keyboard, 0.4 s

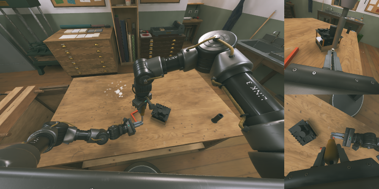R 0 504 324, -1 100 1, -69 0 -72, 34. L -7 694 320, 86 26 43, 44 0 -90, 4. Base. Camera 806, 0 75 66, 100 0 0

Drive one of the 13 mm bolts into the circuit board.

R> f9 s1 q1 x34 L> r1 x4
